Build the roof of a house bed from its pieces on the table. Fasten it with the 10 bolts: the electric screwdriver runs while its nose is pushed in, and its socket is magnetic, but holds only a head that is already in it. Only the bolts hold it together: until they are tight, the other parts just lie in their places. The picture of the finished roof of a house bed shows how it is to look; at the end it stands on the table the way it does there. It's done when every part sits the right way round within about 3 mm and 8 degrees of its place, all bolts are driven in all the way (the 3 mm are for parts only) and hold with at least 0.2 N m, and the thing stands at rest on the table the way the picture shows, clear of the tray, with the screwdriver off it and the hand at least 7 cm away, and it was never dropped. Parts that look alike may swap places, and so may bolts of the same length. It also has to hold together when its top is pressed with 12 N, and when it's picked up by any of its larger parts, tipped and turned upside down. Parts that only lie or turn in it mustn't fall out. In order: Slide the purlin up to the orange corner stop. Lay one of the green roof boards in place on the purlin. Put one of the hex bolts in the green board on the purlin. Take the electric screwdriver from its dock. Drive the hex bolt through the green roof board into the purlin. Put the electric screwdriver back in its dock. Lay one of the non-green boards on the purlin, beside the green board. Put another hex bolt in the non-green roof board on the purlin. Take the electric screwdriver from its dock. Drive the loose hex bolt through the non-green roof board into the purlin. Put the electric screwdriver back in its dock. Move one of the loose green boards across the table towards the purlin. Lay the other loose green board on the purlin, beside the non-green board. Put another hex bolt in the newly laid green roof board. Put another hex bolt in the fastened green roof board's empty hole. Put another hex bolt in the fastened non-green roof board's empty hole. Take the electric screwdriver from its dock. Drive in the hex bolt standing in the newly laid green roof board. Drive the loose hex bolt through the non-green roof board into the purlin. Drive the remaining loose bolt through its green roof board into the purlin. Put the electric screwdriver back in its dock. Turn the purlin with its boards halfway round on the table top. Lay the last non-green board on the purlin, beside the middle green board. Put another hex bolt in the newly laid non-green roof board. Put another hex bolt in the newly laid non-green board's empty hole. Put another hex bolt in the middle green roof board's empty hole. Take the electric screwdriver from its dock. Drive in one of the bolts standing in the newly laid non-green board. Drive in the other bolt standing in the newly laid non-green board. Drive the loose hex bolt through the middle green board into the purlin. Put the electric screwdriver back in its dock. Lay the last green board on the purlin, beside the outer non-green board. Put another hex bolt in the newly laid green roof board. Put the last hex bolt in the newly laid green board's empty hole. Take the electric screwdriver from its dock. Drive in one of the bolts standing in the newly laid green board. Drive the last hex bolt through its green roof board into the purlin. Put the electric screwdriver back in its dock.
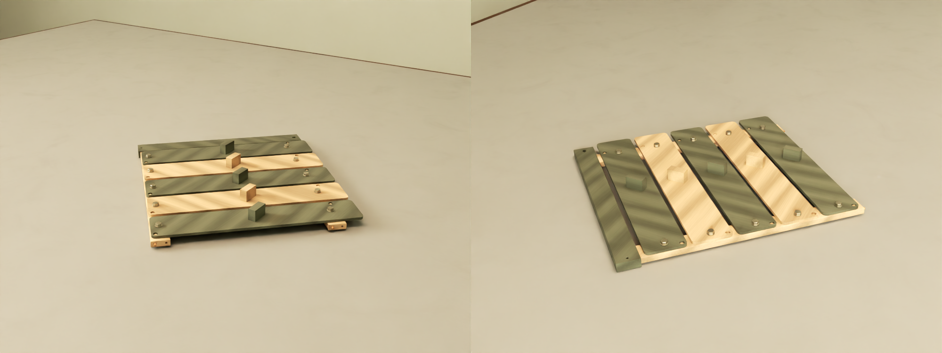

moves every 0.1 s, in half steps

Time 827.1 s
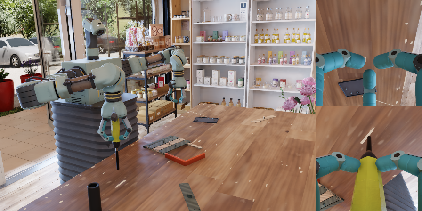C515 R456607511499600503408498539025t500478632i519507632m485513632e387561506 L526613666500600499400501505015t500515632i513492633m486492633e523551736

R464462406498556499500
R462458398498560499500
R461456395499562502500
R461456395499562502500
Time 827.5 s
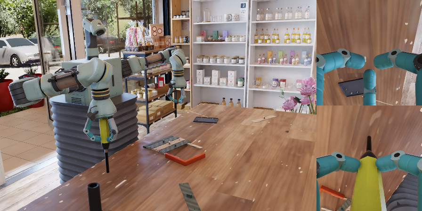C515 R449600493501600503429498571025t500478632i519507632m485513632e382559507 L526613666501600499400501505015t500515632i513492633m486492633e523551736

R462458396498562499500
R463462403498558499500
R466466411497554501500
R474470430497542501500
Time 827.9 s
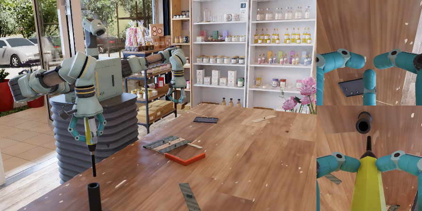C515 R442594474502600503461498592025t500478632i519507632m485513632e383555507 L526613666501600499400501505015t500515632i513492633m486492633e523551736

R483478450497530501500
R492484473498516499500
hold
hold
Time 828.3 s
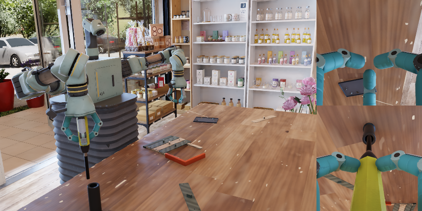C515 R440592466502600502475499597025t500478632i519507632m485513632e386553507 L526613666501600499400501505015t500515632i513492633m486492633e523551736

hold
R500496504499500502500
hold
Ri488491491
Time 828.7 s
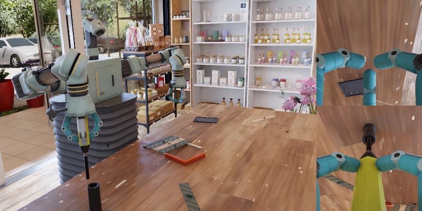C515 R440592466502600501475499597025t500478632i519507632m485513632e386553507 L526613666501600499400501505015t500515632i513492633m486492633e523551736

R499494502
hold
hold
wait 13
R500496504
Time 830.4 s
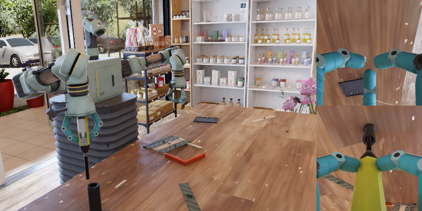C515 R440592466502600501475499597025t500478632i519507632m485513632e386553507 L526613666501600499400501505015t500515632i513492633m486492633e523551736

R501500507
R504508509501500498500
R510518512
R511524513499500497500
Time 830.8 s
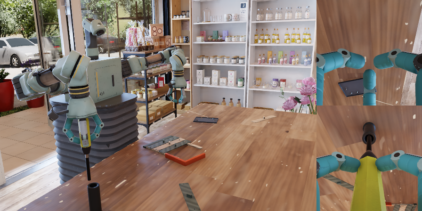C515 R441594467502600502475499597025t500478632i519507632m485513632e386554507 L526613666501600499400501505015t500515632i513492633m486492633e523551736

R509530514
R504532509
R499534506501500498500i488492491m512490490
R498534504
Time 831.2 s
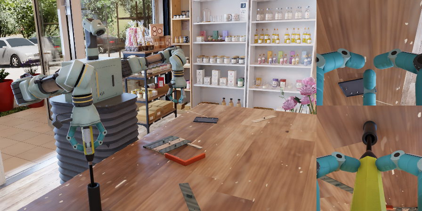C515 R443601469503600502475499597025t500478632i519507632m485513632e385559507 L526613666501600499400501505015t500515632i513492633m486492633e523551736

R498538504
R501542503
R498546504
R498546504
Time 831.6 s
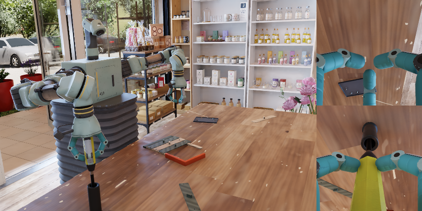C515 R443610469503600502475499597025t500478632i519507632m485513632e383563507 L526613666501600499400501505015t500515632i513492633m486492633e523551736

R496544503
R499536502
R499524502
R501512503
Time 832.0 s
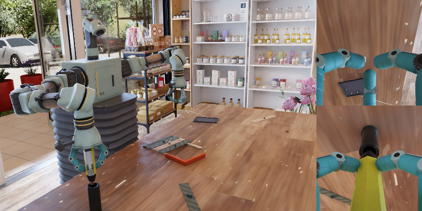C515 R442618469503600502475499597025t500478632i519507632m485513632e383567507 L526613666501600499400501505015t500515632i513492633m486492633e523551736

hold
hold
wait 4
R498498504
R498502504
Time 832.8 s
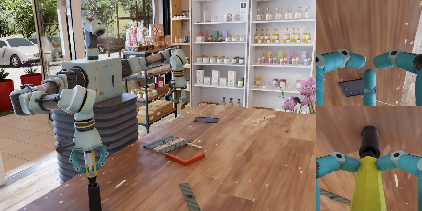C515 R443619469503600502475499597025t500478632i519507632m485513632e382567507 L526613666501600499400501505015t500515632i513492633m486492633e523551736

R498504504
R498504504m511490490
R498504504
R498506504
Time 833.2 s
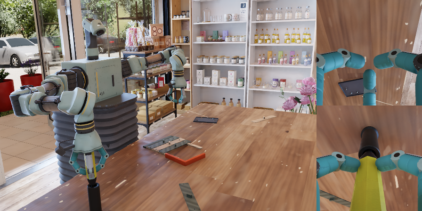C515 R442620469503600502475499597025t500478632i519507632m485513632e382568507 L526613666501600499400501505015t500515632i513492633m486492633e523551736

R499506502
R499506502
R501506503
R498494504
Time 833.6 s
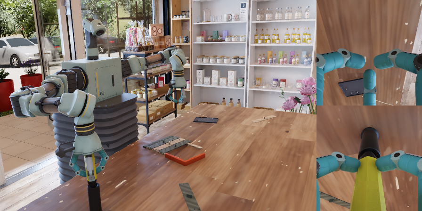C515 R442622469504600502475499597025t500478632i519507631m485513631e382569507 L526613666501600499400501505015t500515632i513492633m486492633e523551736

Rt500510495
hold
hold
hold
hold
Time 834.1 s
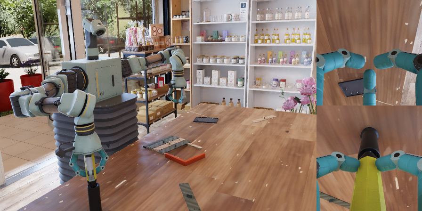C515 R442622469503600502475499597025t500478632i519507632m485513632e382568507 L526613666501600499400501505015t500515632i513492633m486492633e523551736

hold
Ri489492492m511491491
R501496503t500505498i494496497m506495496
Rt500499500i499500500m500500501
Rt500498500i501501500m499501500
Rt500497500i502501500m497502500
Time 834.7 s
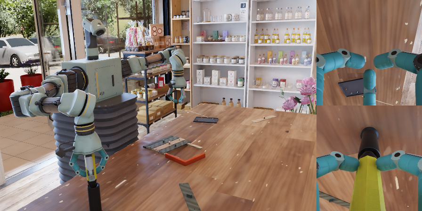C515 R442622469503600502475499597027t500476633i520507632m484513633e382568507 L526613666501600499400501505015t500515632i513492633m486492633e523551736

Rt500496499i503502499m496502499
Rt500492500i508506500m491503500
Rt500490505i514510509m484507509
Rt500488509i512510510m486505510
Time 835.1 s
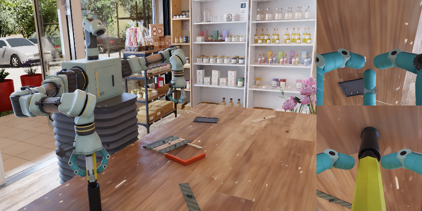C515 R443622469503600502475499597045t500469634i527513634m475517634e382568507 L526613666501600499400501505015t500515632i513492633m486492633e523551736

Rt500493508
Rt500495505
Rt500496503
Rt500499500
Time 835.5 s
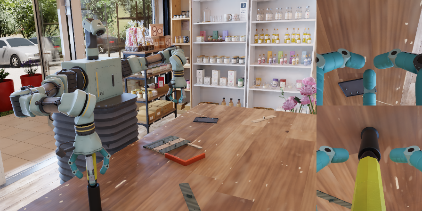C515 R443622469503600502475499597064t500460643i535519642m466520642e382568507 L526613666501600499400501505015t500515632i513492633m486492633e523551736

Rt500499499
Rt500501498
hold
Rt500501500
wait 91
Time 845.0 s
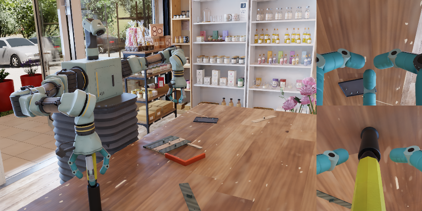C515 R443622469503600502475499597063t500460642i535519642m466520642e382568507 L526613666501600499400501505015t500515632i513492633m486492633e523551736

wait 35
R498494504
R496488503
R496474503
R497456501
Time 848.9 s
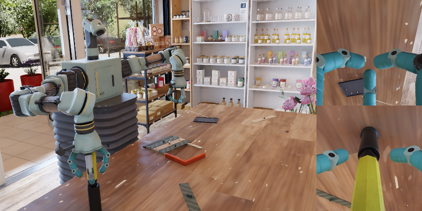C515 R442621469503600502475499597063t500460642i535519642m466520642e382568507 L526613666501600499400501505015t500515632i513492633m486492633e523551736

R497442501
R497430501
R497426501
R496424503
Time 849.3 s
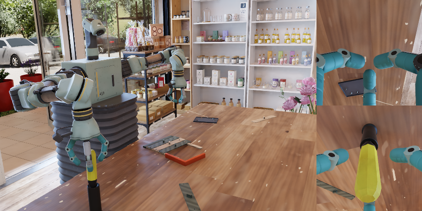C515 R442608468504600502475499597063t500460642i535519642m466520642e383562507 L526613666501600499400501505015t500515632i513492633m486492633e523551736

R497426505499498502500
R499428506499496502500
R510444510500486500500t500501499i499500499m501499499
R527468517498470499500
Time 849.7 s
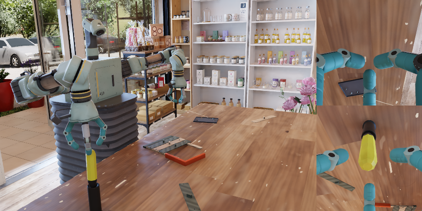C515 R442597469503600502473499596063t500460642i535519642m466520642e385556507 L526613666501600499400501505015t500515632i513492633m486492633e523551736

R545502526497452501500t500502499i498499500m502499500
R559530534497436501500t500506498i492496498m507495498
R570550542497424501500t500511497i486492496m513492496
R578558544497418501500t500516494i480489491m520489491
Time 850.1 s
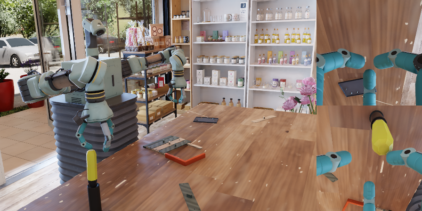C515 R453600474502600501438500578048t500467639i527516639m473516639e391557507 L526613666501600499400501505015t500515632i513492633m486492633e523551736

R584560547496416500500t500511495i487492493m513493493
R584560547498416499500t500509494i488493487m512493487
R581560548498416499500t500503497i495497491m505497491
R577560548498416499500t500497499i504502497m497502497
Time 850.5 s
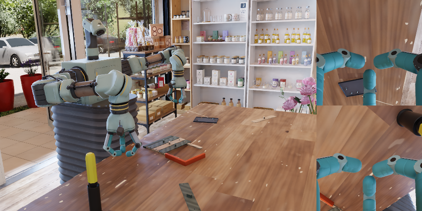C515 R467610481501600501408501540015t500480633i512507628m488507629e403561507 L526613666501600499400501505015t500515632i513492633m486492633e523551736

R578560546498416499500t500492500i512507505m488507505
R578560544498416499500t500491500i514508507m486508507
R575556542498422499500t500495500i509505505m491505505
R567550540498430499500m496502502
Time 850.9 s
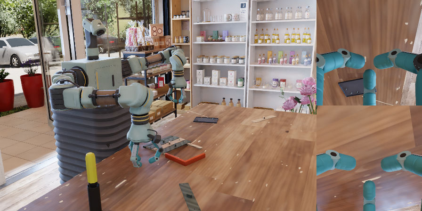C515 R484624491500600500402501480039t500471633i523513632m477514632e416565510 L526613666501600499400501505015t500515632i513492633m486492633e523551737

R550538534498446499500
R533522522498464499500
R516510513500480500500t500498500i498499499m502499499
R506502506t500501500i500500499m500500499
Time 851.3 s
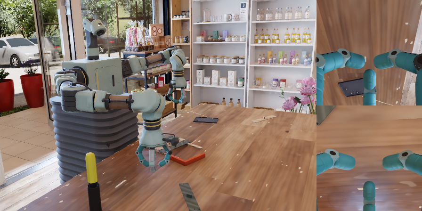C515 R492629495500600500411500455040t500471633i524514633m476514633e423567513 L526613666500600499400501505015t500515632i513492633m486492633e523551737

R501498503500498500500i500501500m499500500
Ri501501501m499501501
hold
hold
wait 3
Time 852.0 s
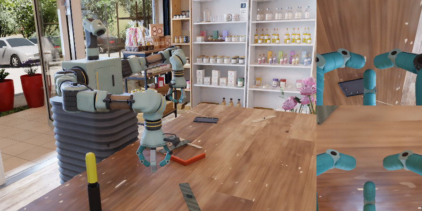C515 R492629495500600500412500453040t500472633i524514633m476514633e423567513 L526613666501600499400501505015t500515632i513492633m486492633e523551737

R497498501 B499506503
B498516508
B496527513
B495538518
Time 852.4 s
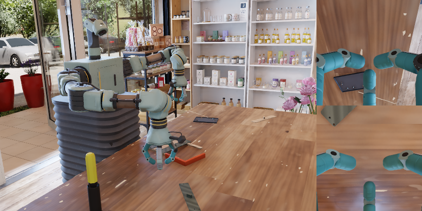C515 R499630504500600501413500450040t500472633i524514633m476514633e429567519 L528613676501600499400501503015t500515632i513492633m486492633e523552745

B493548523
B492555527
B490560529
B490564531
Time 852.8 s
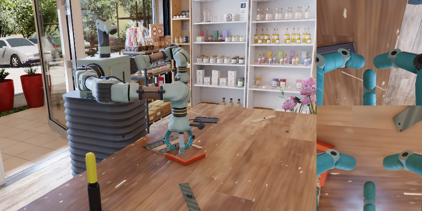C515 R520630536500600500418500443040t500472633i524514633m476514633e447567542 L535613709501600499400501495015t500515632i513492633m486492633e524552775

B489566532
B490565532
B490563531
B491559529
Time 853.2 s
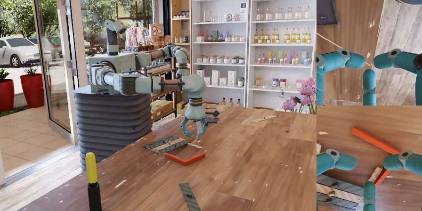C515 R538629569500600500423500437040t500472633i524514633m476514633e467567572 L538613743501600499401501486015t500515632i513492633m486492633e522551811

B492552526
B493544522
B495534517
B497524511
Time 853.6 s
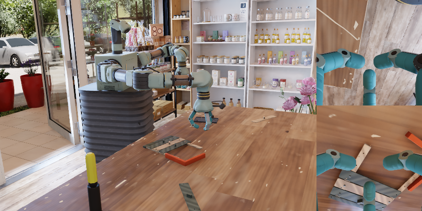C515 R551629598500600499427500431040t500472633i524514633m476514633e479568595 L539613772501600499402500479015t500515632i513492633m486492633e518551836

B498512506
hold
hold
hold
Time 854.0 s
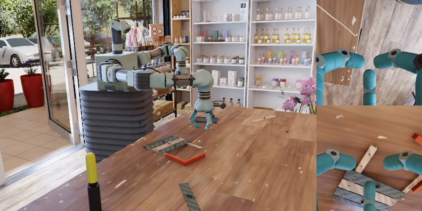C515 R552630599500600500428500431040t500472633i524514633m476514633e481568598 L538613773501600499402501479015t500515632i513492633m486492633e517551840

hold
hold
hold
hold
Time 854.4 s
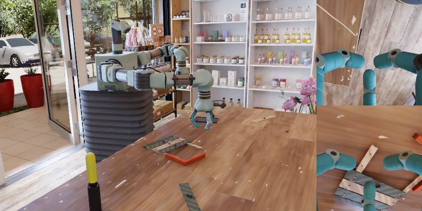C515 R552629600500600500428500431040t500472633i524514633m476514633e481567598 L539613774501600499402501479015t500515632i513492633m486492633e517551840

hold
hold
hold
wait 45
R497500501
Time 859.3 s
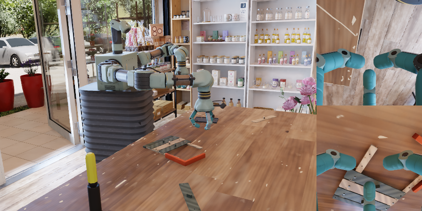C515 R552630600500600500428500431040t500472633i524514633m476514633e481567598 L539613773501600499402501479015t500515632i513492633m486492633e517551840

R492508502
R484522505
R469544506
R461566509
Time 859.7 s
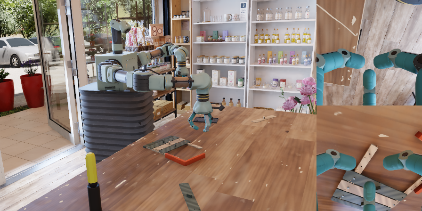C515 R550632600500600500428500431040t500472633i524514633m476514633e478570597 L539613773501600499402501479015t500515632i513492633m486492633e517551840

R458582511
R462586512
R472574510
R481556506
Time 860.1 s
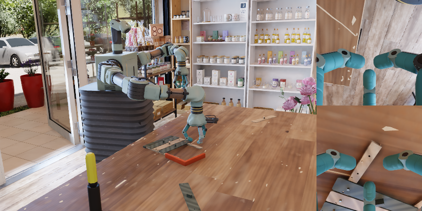C515 R543650602500600500428500431040t500472633i524514633m476514633e473579594 L539613773501600499402501479015t500515632i513492633m486492633e517551840

R492530502
R497514501
hold
hold
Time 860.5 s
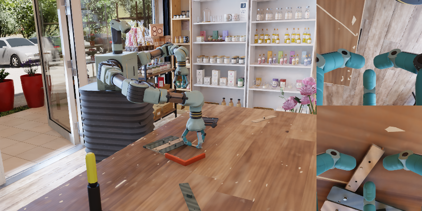C515 R542654603500600500428500431040t500472633i524514633m476514633e473581594 L539613773501600499402501479015t500515632i513492633m486492633e517551840

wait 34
R498498499
R498500499
R500502500
R500504500
R500506500
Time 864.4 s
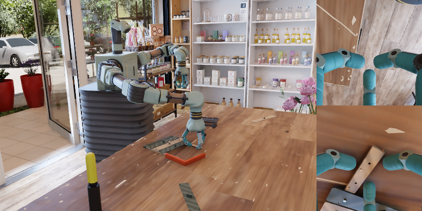C515 R542655602500600500428500431040t500472633i524514633m476514633e473581594 L539613773501600499402501479015t500515632i513492633m486492633e517551840

R498506499
R497504501
R497504501
R497504501
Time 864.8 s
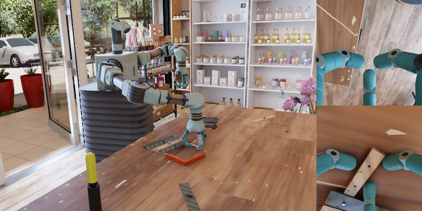C515 R542656602500600500428500431040t500472633i524514633m476514633e473582595 L539613773501600499402501479015t500515632i513492633m486492633e517551840

R498504499
R497498501
hold
Rm500499500
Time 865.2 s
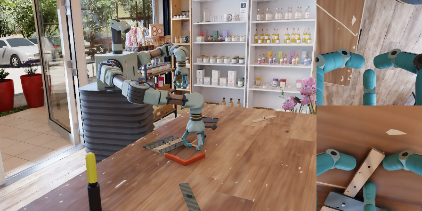C515 R542657602500600500428500431040t500472633i524514633m476514633e473582595 L539613773501600499402501479015t500515632i513492633m486492633e517551840

Ri500499500
hold
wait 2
Rt500509500i492496500m508496500
R500496500t500512500i489494500m511494500
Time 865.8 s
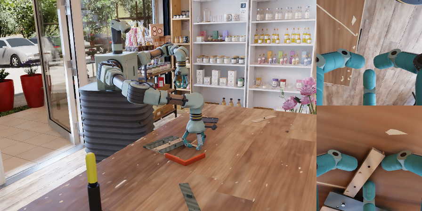C515 R542657602500600500428500431032t500477633i521512633m479512633e473582595 L539613773501600499402501479015t500515632i513492633m486492633e517551840

Rt500511500
Rt500500499i497498498m503499498
R497498501t500501496i497497495m503497495
Rt500507495i491494493m509493493
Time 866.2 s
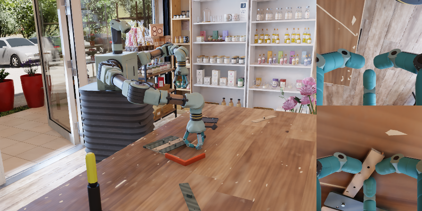C515 R542657602500600500428500431019t500481631i514509630m485509631e473582595 L539613773501600499402501479015t500515632i513492633m486492633e517551840

hold
Rt500506498i494496497m506496497
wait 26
R501496503
R504494505
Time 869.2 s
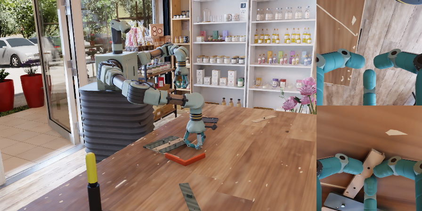C515 R542657602500600500428500431014t500483631i511508630m489508630e473582595 L539613773501600499402501479015t500515632i513492633m486492633e517551840

R510494507500502500500
R518494509500506500500
R528496508500512500500
R534494504500520500500
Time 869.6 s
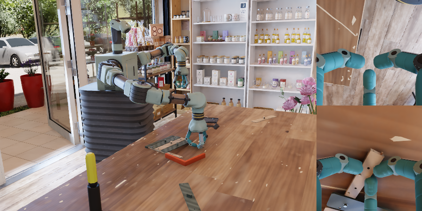C515 R546656604500600500425500434014t500483631i511508630m489509630e476582597 L539613773501600499402501479015t500515632i513492633m486492633e517551840

R536496496500528500500
R532496490500536500500
R525498484500540500500
R517496482498542499500i497497498m502494498
